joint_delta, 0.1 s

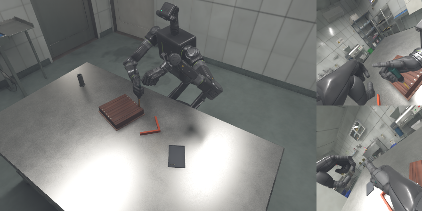R joints 65 0 -60 86 62 -25 77, 483 273 219, -34 94 -7, 94 34 0, 0, tips 66 95 80, 22 48 73, 5 46 73, -12 44 73, -29 46 74. L joints 69 69 -25 124 69 -80 33, 489 297 276, 31 -7 -95, -93 20 -31, 5, tips 18 -32 106, 18 -62 108, 6 -43 74, -10 -41 66, -21 -39 59. Torso joints 186. Base. Camera 1042 1152 1059, -43 -59 -68, -81 59 1

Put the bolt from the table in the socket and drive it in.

R491502498496504511495500t498500501i500500497m500500496r500500497l500499498 L501499500499500500499501i500500500m499500500r500500499l500500501 B500500500
